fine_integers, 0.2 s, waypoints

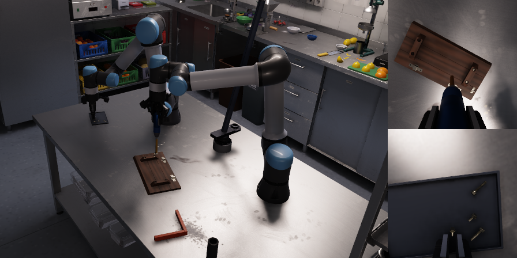R 435 -649 793, 0 0 -100, 42 91 0, 8. L 388 -50 1031, 2 0 -100, 18 -98 0, 32. Camera 1267 1269 1892, -56 -67 -50, -79 62 5
43523,-64947,79291,6794,30653,37,758,38821,-4982,103126,31286,2798,258,3239

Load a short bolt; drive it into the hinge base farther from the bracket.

43521,-64950,79091,6796,30650,34,879,38824,-4982,103218,31285,2802,261,2257
